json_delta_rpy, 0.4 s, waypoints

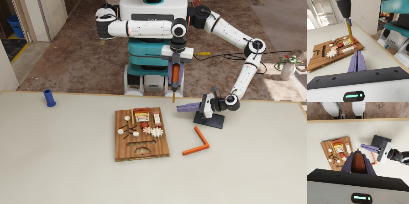R 388 118 252, 0 -1 -100, 17 99 -1, 33. L 380 151 75, -21 -90 -39, -98 22 2, 2. Base. Camera 1364 77 975, -75 -4 -66, -6 100 0

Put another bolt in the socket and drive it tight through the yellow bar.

{"right": {"position": {"x": -0.3, "y": -0.2, "z": 1.4}, "grip": 0.18}, "left": {"position": {"x": 2.7, "y": -20.2, "z": 7.1}, "rotation": {"roll": -17.4, "pitch": 2.8, "yaw": -7.1}, "grip": 0.04}, "base": {"forward": -0.3, "left": 0.0, "turn_left": 0.0}}
